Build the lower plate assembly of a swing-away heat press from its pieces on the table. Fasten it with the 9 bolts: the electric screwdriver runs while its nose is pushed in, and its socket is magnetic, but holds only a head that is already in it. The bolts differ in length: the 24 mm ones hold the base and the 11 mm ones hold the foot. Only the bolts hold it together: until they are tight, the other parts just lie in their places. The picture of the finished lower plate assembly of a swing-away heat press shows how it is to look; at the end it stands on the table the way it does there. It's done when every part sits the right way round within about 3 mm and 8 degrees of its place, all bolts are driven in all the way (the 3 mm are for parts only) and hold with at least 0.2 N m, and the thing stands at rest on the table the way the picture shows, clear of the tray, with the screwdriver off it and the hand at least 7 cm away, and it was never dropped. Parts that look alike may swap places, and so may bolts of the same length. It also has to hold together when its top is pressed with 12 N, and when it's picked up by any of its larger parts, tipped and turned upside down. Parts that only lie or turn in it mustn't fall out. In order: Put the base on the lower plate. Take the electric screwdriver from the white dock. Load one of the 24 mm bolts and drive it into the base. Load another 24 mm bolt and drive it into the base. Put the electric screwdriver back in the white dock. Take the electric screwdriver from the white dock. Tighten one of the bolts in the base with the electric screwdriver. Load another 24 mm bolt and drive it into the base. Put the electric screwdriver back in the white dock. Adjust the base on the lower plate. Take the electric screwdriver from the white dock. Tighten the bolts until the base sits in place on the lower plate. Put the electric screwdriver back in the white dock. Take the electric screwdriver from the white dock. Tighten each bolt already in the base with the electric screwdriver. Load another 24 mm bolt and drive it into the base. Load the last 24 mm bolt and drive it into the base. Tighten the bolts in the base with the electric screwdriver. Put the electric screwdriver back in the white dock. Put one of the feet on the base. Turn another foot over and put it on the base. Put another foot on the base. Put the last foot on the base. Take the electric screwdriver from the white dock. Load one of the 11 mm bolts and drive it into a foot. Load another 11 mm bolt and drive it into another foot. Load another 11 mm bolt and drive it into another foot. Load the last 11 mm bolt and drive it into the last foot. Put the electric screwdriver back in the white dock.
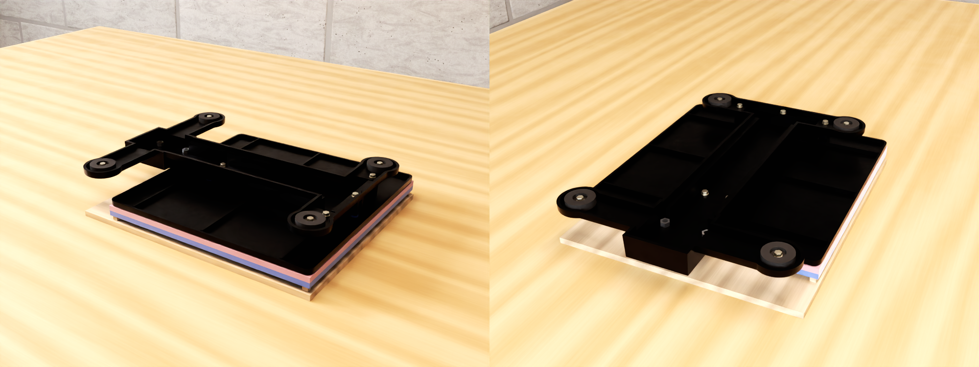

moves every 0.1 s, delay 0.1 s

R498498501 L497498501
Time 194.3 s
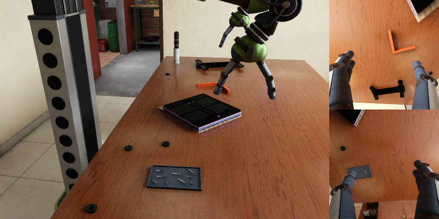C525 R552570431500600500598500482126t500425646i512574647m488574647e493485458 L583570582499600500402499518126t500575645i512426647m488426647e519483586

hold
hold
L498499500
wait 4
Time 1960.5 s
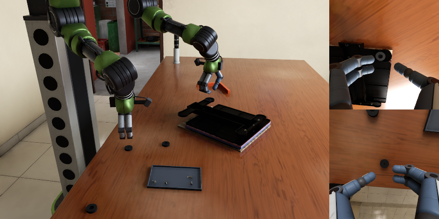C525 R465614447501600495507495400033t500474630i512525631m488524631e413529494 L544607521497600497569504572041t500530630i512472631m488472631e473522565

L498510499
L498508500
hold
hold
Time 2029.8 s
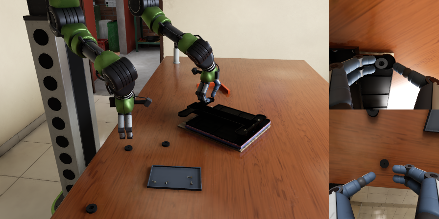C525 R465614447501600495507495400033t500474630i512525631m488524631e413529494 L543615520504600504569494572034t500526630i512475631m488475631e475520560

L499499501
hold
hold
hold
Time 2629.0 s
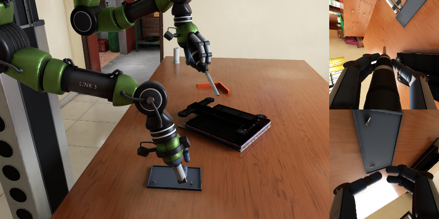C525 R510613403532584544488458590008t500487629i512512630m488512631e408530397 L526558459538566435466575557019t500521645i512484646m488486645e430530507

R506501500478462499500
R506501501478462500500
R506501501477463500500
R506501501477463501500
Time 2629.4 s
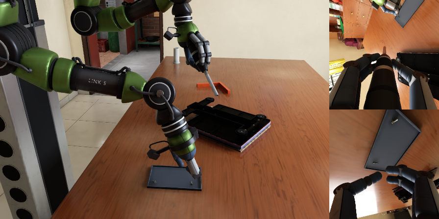C525 R512614403514594531447481582007t500487629i512512630m488511631e413530396 L526558460537567435468575558019t500521645i512484646m488486645e430530507

R506501501477464501500
R505503501479467501500t500501500i500499500
R504505501481470501500 L498498500
R503509501484476501500
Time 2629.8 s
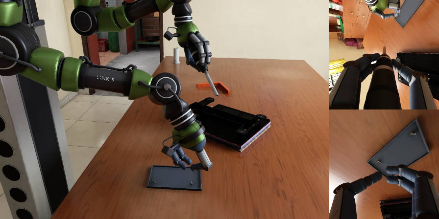C525 R513615402506599514422496562007t500487629i512512630m488511631e415530396 L526558460537567435468575558019t500521645i512484646m488486645e430530507

R502512501488481501500
R501515500492488500500
R500515500 L499499500
R500512500
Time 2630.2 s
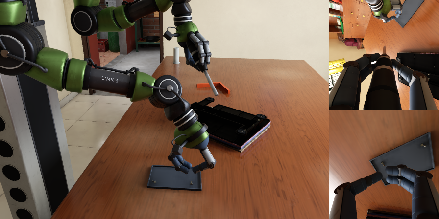C525 R514619402503600499409503542006t500488629i512511630m488511631e418530397 L525558459537567435468575558019t500521645i512484646m488486645e430530507

R499509500
hold
hold
hold
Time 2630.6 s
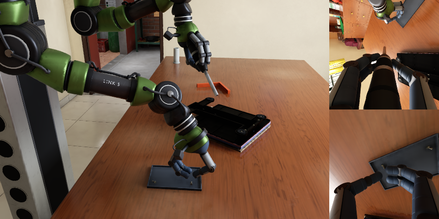C525 R514622402503600498409504541006t500488629i512511630m488511631e419530397 L525558459537567435468575558019t500521645i512484646m488486645e430530507

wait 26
R499500500
R500502500500502500500
R500504500500504500500
R500506500500505500500
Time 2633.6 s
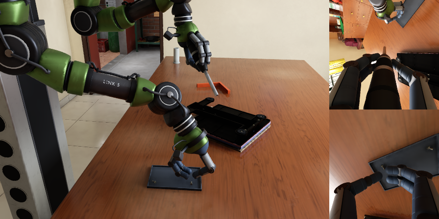C525 R514622402503600498409504542006t500488629i512511630m488511631e420530397 L525558459537567435468575558019t500521645i512484646m488486645e430530507

R500507499500506500500
R500507499500506500500
R500506499
R500504500
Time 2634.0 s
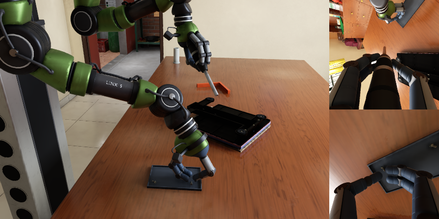C525 R515624402503600498412504547006t500488629i512511630m488511631e422530398 L525558459537567435468575558019t500521645i512484646m488486645e430530507

R499504500
R499503500
R499503500
hold
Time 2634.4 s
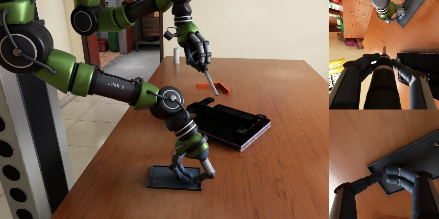C525 R515626402503600498412504548006t500488629i512511630m488511631e423530398 L525558459537567435468575558019t500521645i512484646m488486645e430530507

R499502501
R499502501
R499503501
R499499500
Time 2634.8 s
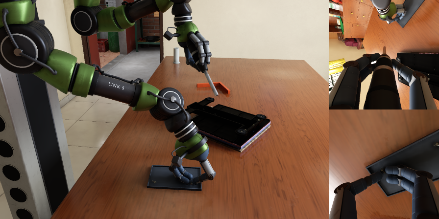C525 R515627402503600498412504548006t500488629i512511630m488511631e423530398 L525558459537567435468575558019t500521645i512484646m488486645e430530507

R499499500
Rt500499501
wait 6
Rt500499501
hold
hold
Rt500505500i500495500m500495500
R499501500
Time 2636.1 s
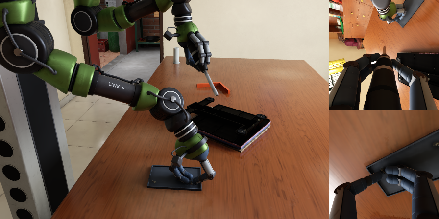C525 R515626402503600498412504548006t500488630i512511630m488511631e423530398 L525558459537567435468575558019t500521645i512484646m488486645e430530507

Rt500505500i500495500m500495500
R499502500t500501500i500499500m500499500
R499502500t500502499i500498499m500498499
Rt500504498i500497499m500496498
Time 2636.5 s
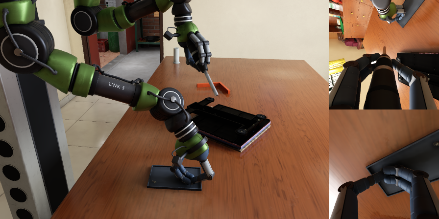C525 R515627402503600498412504548000t500493629i512506630m488506631e423530398 L525558459537567435468575558019t500521645i512484646m488486645e430530507

Rt500505497i500496498m500496498
Rt500504498
Rm500497499
R499498500t500500501i500499500m500499500
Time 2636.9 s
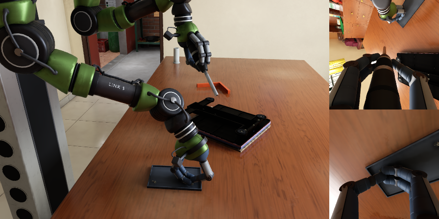C525 R515627402503600498412504548000t500496627i512504629m488504629e423530398 L525558459537567435468575558019t500521645i512484646m488486645e430530507

R499496500
R499494500t500501500
R499491500m500498499
R499489500
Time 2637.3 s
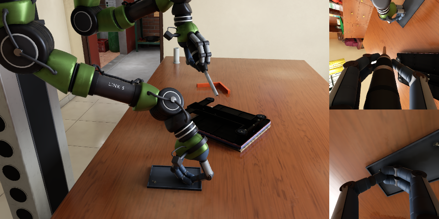C525 R515626402503600498412504548000t500496628i512504630m488504630e422530398 L525558459537567435468575558019t500521645i512484646m488486645e430530507

R499487500
R499486500
R499488500
hold
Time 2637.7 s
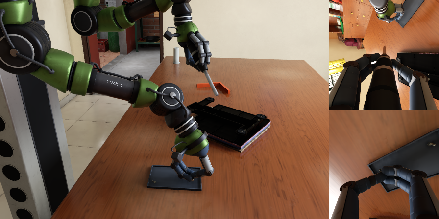C525 R515622402503600498412504548000t500496628i512504630m488504630e420530397 L525558459537567435468575558019t500521645i512484646m488486645e430530507

hold
hold
hold
R499499500
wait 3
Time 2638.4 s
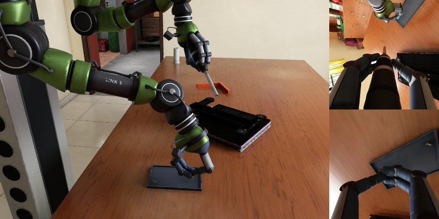C525 R515621402503600498412504548000t500496628i512504630m488504630e420530397 L525558459537567435468575558019t500521645i512484646m488486645e430530507

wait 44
R499497500
R500494500500501500500
R500490501502503500500
R500487501505507500500
R501486502510512500500
